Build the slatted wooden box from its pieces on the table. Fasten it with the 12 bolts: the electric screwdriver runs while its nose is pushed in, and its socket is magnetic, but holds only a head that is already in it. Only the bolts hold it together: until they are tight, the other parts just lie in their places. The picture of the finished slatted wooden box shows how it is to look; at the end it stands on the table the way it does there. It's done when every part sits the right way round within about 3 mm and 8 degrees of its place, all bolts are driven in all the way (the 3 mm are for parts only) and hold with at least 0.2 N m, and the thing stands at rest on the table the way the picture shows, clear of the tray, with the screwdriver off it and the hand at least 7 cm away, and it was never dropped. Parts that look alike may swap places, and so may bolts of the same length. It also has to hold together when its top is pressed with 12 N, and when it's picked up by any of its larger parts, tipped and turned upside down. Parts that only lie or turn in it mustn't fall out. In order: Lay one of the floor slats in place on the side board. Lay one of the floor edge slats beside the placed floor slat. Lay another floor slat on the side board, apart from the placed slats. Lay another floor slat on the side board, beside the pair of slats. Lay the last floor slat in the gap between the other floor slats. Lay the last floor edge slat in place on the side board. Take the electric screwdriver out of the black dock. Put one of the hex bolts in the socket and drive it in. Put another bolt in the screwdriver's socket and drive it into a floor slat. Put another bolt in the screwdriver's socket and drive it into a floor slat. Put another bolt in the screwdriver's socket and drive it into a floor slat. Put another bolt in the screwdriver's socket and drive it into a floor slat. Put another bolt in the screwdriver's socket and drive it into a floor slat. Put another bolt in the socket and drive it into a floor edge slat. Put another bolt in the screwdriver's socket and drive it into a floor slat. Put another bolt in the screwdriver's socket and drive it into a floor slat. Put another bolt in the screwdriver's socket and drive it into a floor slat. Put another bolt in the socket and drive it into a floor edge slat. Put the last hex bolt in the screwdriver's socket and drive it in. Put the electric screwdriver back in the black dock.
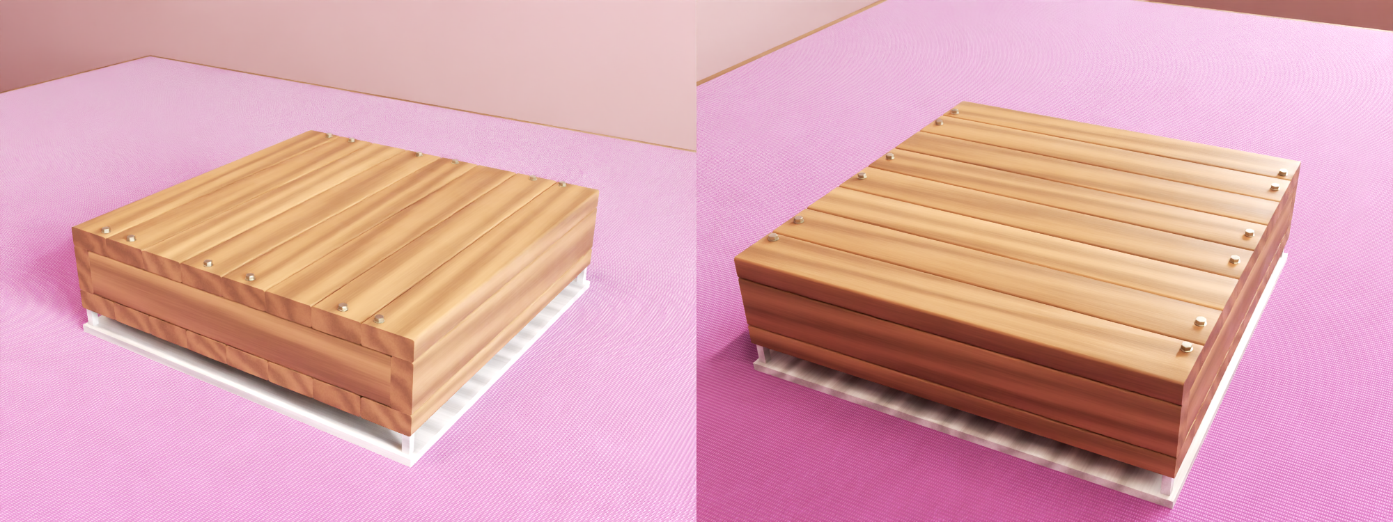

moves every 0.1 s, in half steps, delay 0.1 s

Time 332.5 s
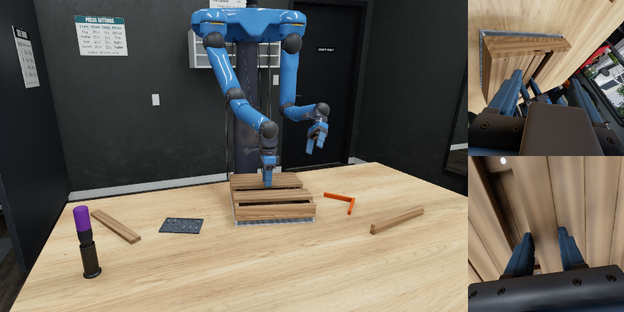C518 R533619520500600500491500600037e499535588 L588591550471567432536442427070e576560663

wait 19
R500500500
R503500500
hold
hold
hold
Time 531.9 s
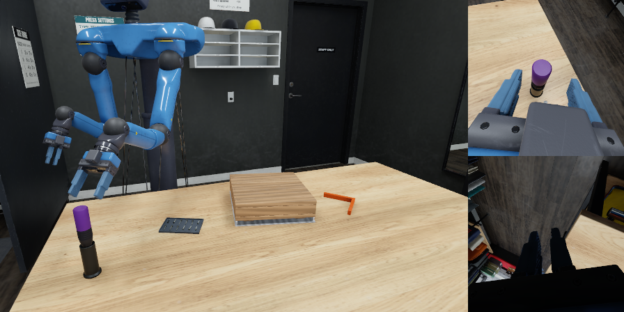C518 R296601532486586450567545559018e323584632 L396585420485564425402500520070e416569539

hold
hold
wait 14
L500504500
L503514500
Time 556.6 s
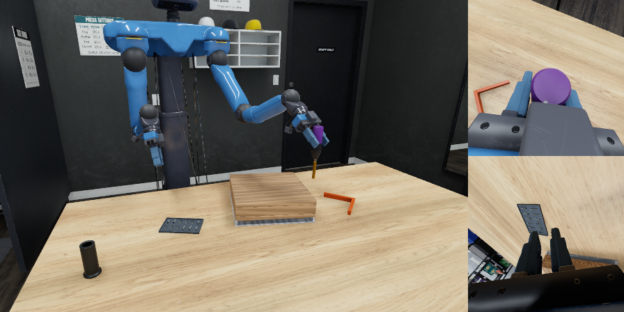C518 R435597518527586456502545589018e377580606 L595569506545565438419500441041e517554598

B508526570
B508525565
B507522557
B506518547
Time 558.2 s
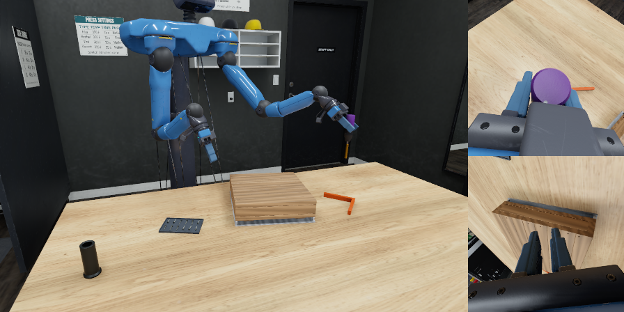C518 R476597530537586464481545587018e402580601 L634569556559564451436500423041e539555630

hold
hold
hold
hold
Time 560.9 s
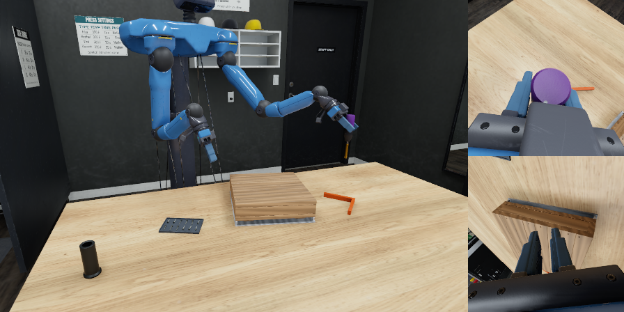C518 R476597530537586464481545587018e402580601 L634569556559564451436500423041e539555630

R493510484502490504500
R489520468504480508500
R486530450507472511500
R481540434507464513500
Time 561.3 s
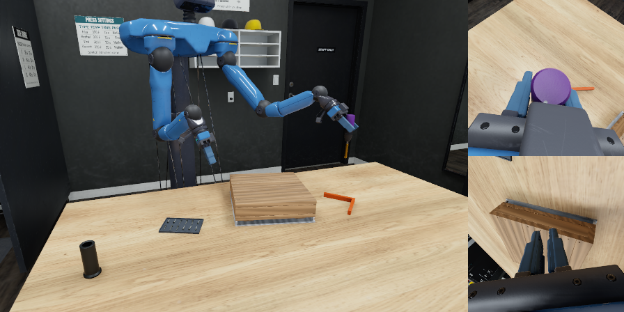C518 R474600524537588471469541586012e408581597 L634569556559564451436500423041e539555630

R479546427507458516500
R478548426509456518500
R476546424509456518500
R475546423509456518500
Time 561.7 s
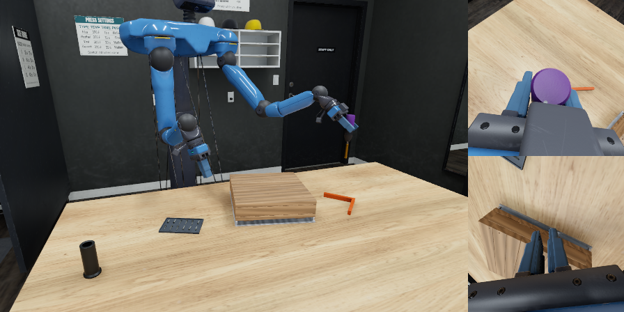C518 R470611508533594488439530573012e417581580 L634569556559565451436500423041e539555630

R473544425509454518500
R475544423508454519500
R474546420506456518500
R473546419507458516500
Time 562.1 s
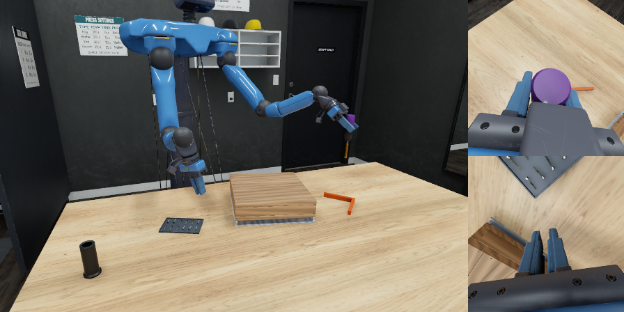C518 R464623489519598507412514545012e424575559 L634569556559564451436500423041e539555630

R471544421507458516500
R475542432506464515500
R484542446503472512500
R490536464501480508500
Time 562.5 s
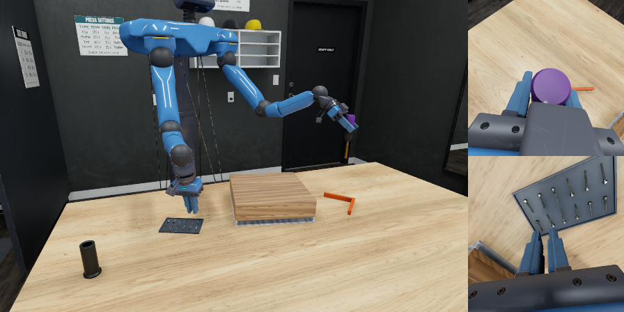C518 R459633473506598517402502520012e430563539 L634569556559565451436500423041e539555630

R493530479501488506500
R495522491
R498512496
R500506500497500500500
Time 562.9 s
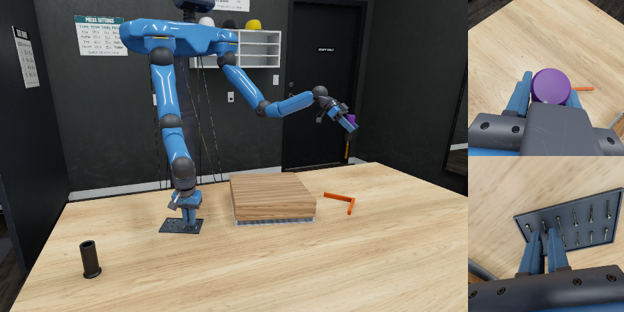C518 R458637471503598518401500515012e432558533 L634569556559565451436500423041e539555630

hold
hold
hold
hold
hold
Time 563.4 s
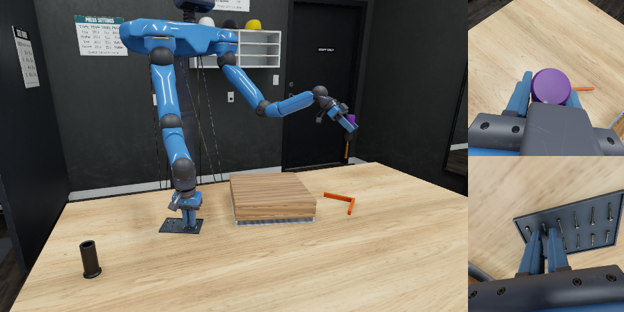C518 R458638470502599517401500515012e432558534 L634569556559564451436500423041e539555630

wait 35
R499502502
R497506500
R497510500
R499512502
R499510502
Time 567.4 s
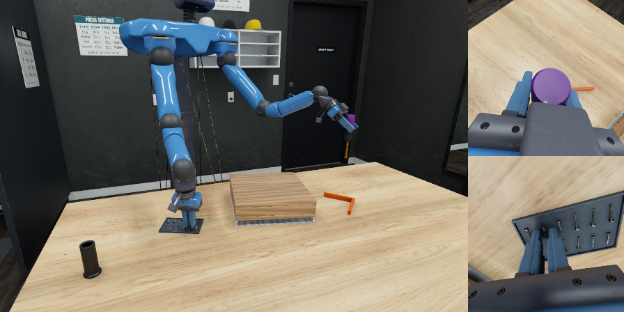C518 R458640471502599517401500515012e432558533 L634569556559564451436500423041e539555630

R500506500
hold
hold
hold
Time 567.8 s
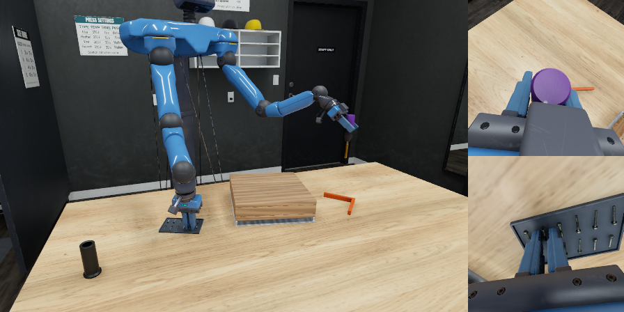C518 R458641471502599517401500515012e432557532 L634569556559564451436500423041e539555630

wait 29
R499500502500500500497
hold
hold
R499500502500500500497
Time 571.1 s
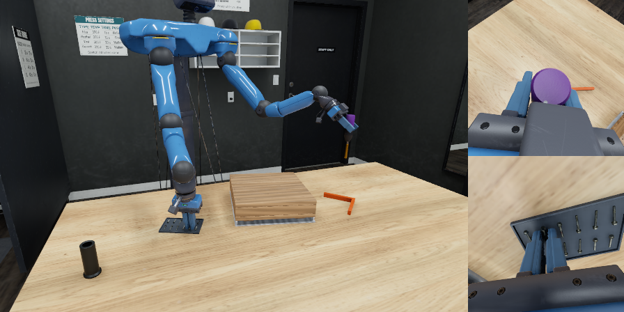C518 R458641471502599517401500515003e432558533 L634569556559564451436500423041e539555630

hold
R499500502501500498497
hold
R498500499500500500500
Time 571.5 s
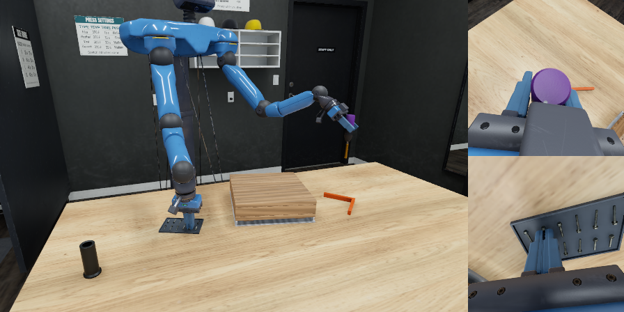C518 R458641471503599517401500515002e432558533 L634569556559564451436500423041e539555630

hold
hold
R499500502500500500505
hold
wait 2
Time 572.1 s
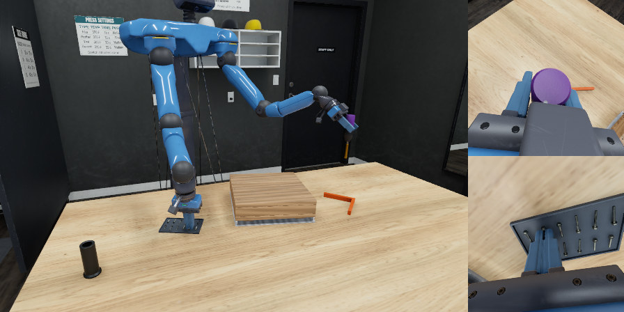C518 R458641471503599517401500515002e432558533 L634569556559564451436500423041e539555630

R500500500
hold
R500496500
R499488502
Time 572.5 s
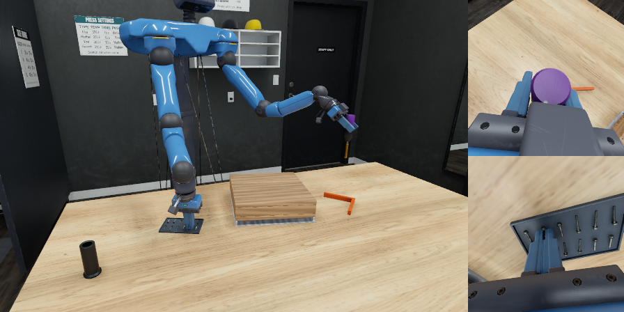C518 R458641471503599517401500515002e432558533 L634569556559564451436500423041e539555630

R497472500
R497456500
R499456502
R497468503
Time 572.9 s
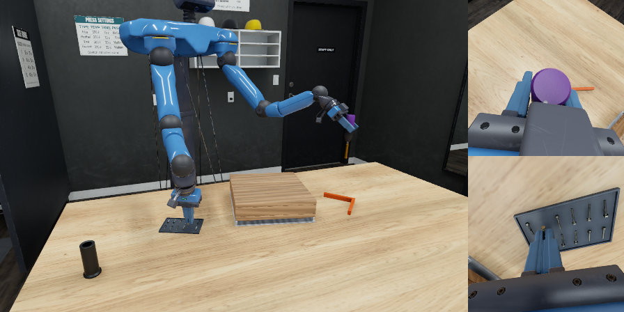C518 R458632471503599517401500515002e431560535 L634569556559564451436500423041e539555630

R497482503
hold
hold
hold
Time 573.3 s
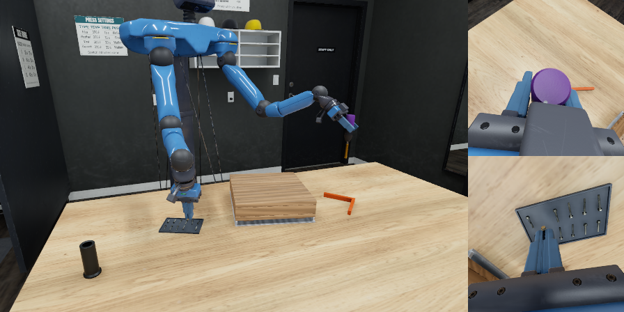C518 R457631471503598517401500515002e431561536 L634569556559565451436500423041e539555630

hold
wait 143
R500498500 L496496499500502500500
R505496504496498499500 L485494496500508500500
R514494508488494496500 L469494491500516500500
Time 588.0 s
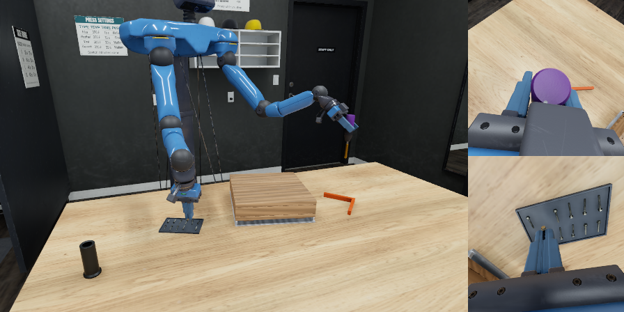C518 R458631471503599516401501514002e431561537 L633568555557565450434500425041e538555630

R528492520481488492500 L445492479500528500500
R539486528472484490500 L425490468498538499500
R548480536466482488500 L412490463500546500500
R556474539460480486500 L404490459500552500500
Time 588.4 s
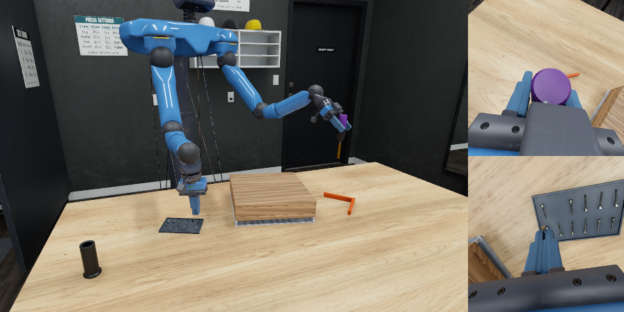C518 R468627477510599493401510500002e429571552 L615567548539565434414501449041e535559632

R560474540458478485500 L400488458499554502500
R561474542458476485500 L400486458499554502500
R563472543458476485500 L399486460500554500500
R563472543457478483500 L398488461500554500500
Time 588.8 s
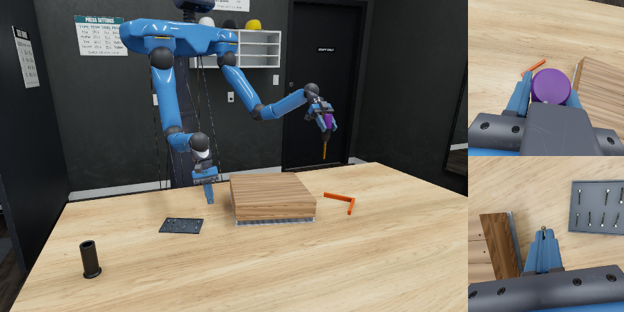C518 R482621487524590465404517478002e424578571 L594565539510564424401500488041e532560631

R561470542457478483500 L396488463500554500500
R560468543457476483500 L395488465500554500500
R560468543458476485500 L395486465500554500500
R562468544458478485500 L398486464499554502500
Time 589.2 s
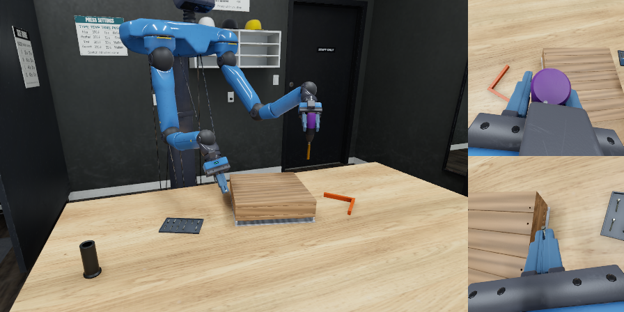C518 R493615495539575446411517458002e417581585 L574563532483564425403501523041e531558626

R562466547458478482500 L398488464499554502500
R562468550457476483500 L401486467500554500500
R562466550458476485500 L400486468500554500500
R558466549460478486500 L401486470500552500500
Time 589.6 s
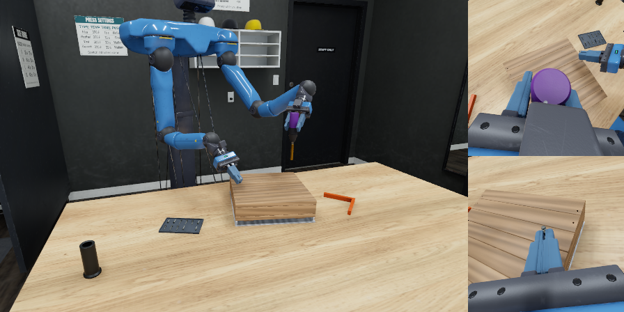C518 R507608505557549434421510439002e410581592 L552561524455564438420501560041e530552617

R552468544463480486500 L404488469500552500500
R545474536469482488500 L406486470500552500500
R531482525479488491500 L404486472500552500500
R517490514488492496500 L406488473500552500500
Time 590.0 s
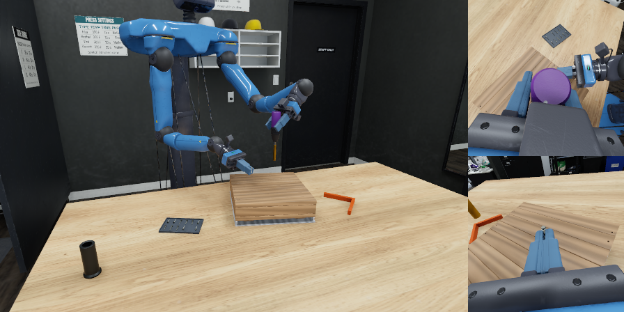C518 R517602513569528433430501429002e408581593 L530559518434564461450501586041e527542605

R508496506494496498500 L412490475500548500500
L427494480500540500500
L449500487501528498500
R499498502 L469506493500518500500
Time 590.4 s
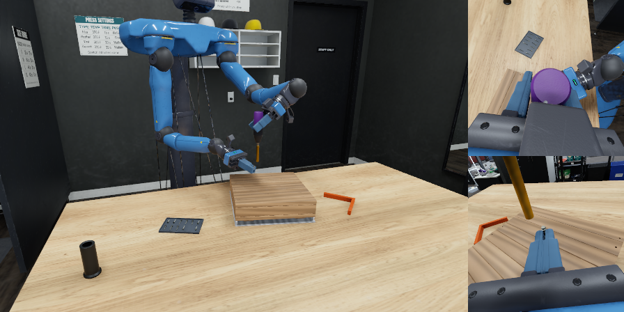C518 R518602514570526434431500427002e408581593 L514558513425564483478501598041e523528594

L488508498
L500506500498502499500
L502502501
hold
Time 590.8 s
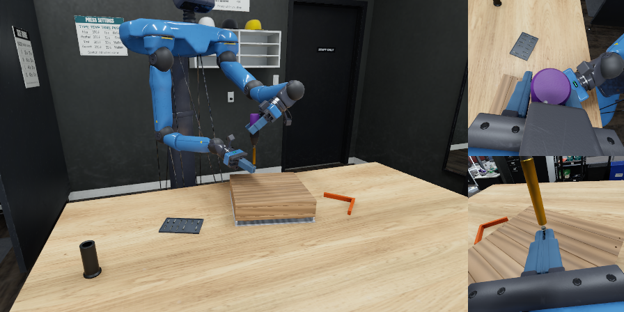C518 R518601514570526434431500427002e408581593 L513560513425564486482501598041e523526593

hold
hold
hold
hold
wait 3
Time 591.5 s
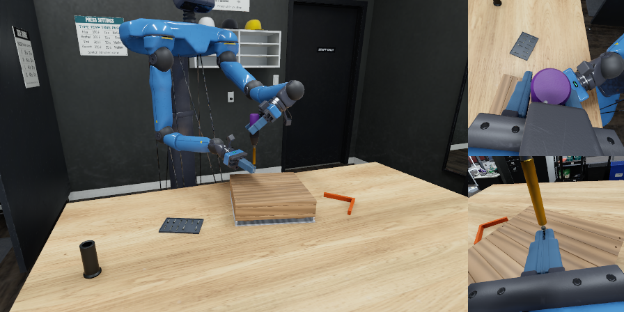C518 R518601514570526434431500427002e408581593 L512560513425564486482501598041e522527593

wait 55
L499502502
L499506502
L499506502
L499504502
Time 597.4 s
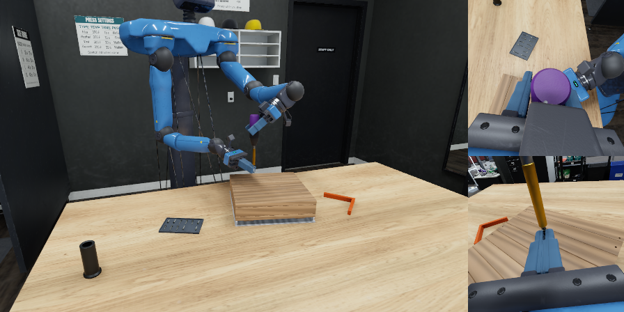C518 R518601514570526434431500427002e408581593 L512561513425564486482501598041e522527593

L499502502
L500502503500498500500
L500500500500488500500
L501500498500480500500
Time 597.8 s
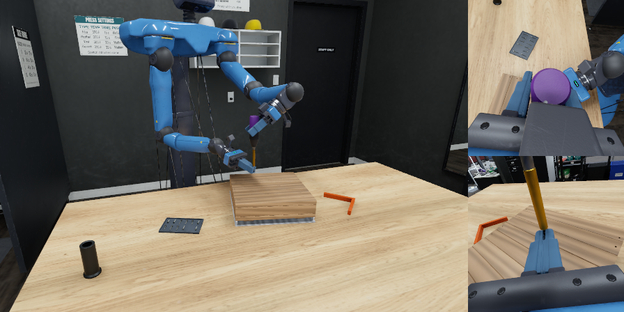C518 R518602514570526434431500427002e408581593 L512562512426564483478501598041e522530595

L500500497500478500500
L500500497502478501500
L501500496502478501500
L503500497500478500500
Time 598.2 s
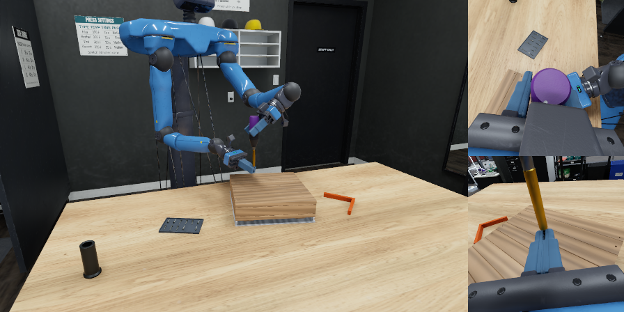C518 R518602514570526434431500427002e408581593 L512562512429564472464501593041e520539599

L503500497500478500500
L501500498500480500500
L501500498500488500500
R499496502498500499500
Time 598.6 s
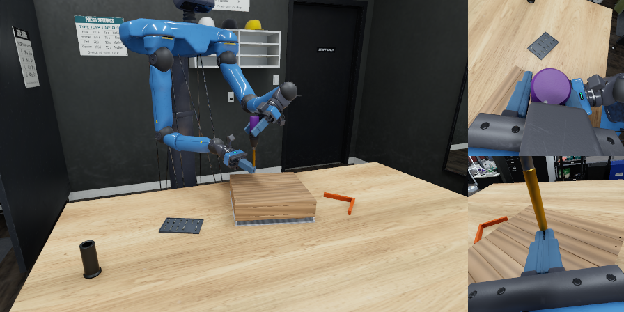C518 R518602514570526434431500427002e408581593 L513562511434564461450501586041e518545603

hold
L499500502
hold
hold
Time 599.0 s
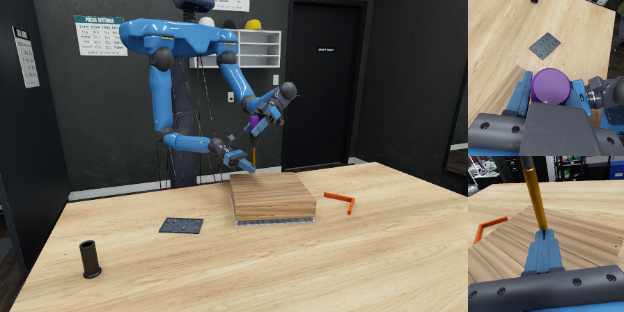C518 R518602514570526434431500427002e408581593 L513562511434564461450501586041e518545603

hold
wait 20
L500498500
L500494500
L500492500500496500500
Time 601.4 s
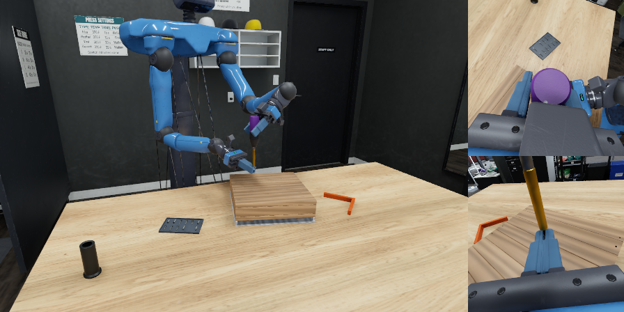C518 R518601514570526434431500427002e408581593 L513562511434564461450501586041e518545603

L501492498500488500500
R497500500 L500494497498480499500
L500496497498478499500
L501496498500480500500
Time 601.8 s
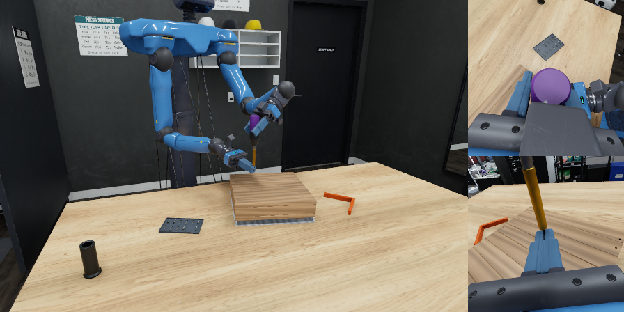C518 R518601514570525434431500427002e408581593 L513561510440565453439501579041e516549606

hold
hold
hold
hold
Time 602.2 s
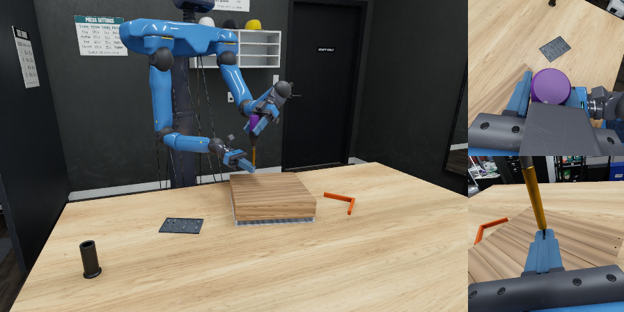C518 R518601514570526434431500427002e408581593 L514561510442564450435501576041e516551607

hold
hold
hold
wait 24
L500500500
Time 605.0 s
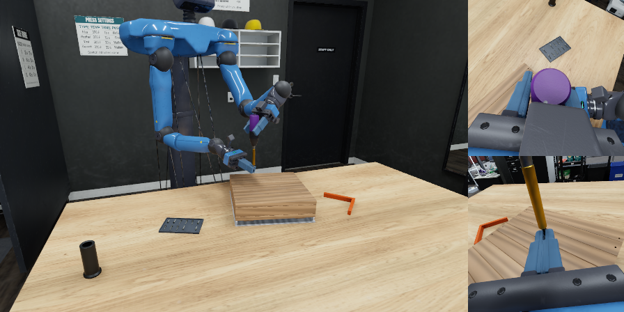C518 R518601514570526434431500427002e408581593 L514561510442564450436501576041e516551607

L500502500
L500502500
L500502500500498500500
L502500501500492500500
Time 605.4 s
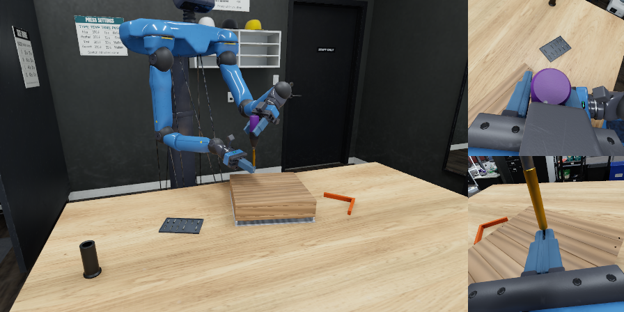C518 R518602514570526434431500427002e408581593 L514562510442564450435501576041e516551607

L503500500500484500500
L501498498500478500500
L501498498500476500500
L501498498500478500500
